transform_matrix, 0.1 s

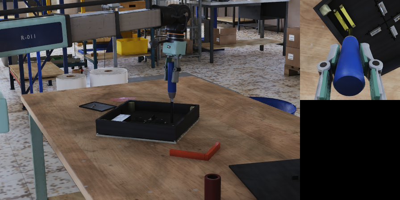R 769 214 213, -14 -3 -99, -25 97 0, 31. Base. Camera 16 -1396 583, 37 90 -25, 92 -39 -2
matrix: -0.958 -0.250 -0.139 0.769 -0.248 0.968 -0.032 0.214 0.142 0.004 -0.990 0.213; gripper: 0.031
base: 0.000 0.000 0.000

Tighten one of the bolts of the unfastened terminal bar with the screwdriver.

matrix: -0.958 -0.250 -0.139 0.764 -0.248 0.968 -0.032 0.189 0.142 0.004 -0.990 0.218; gripper: 0.022
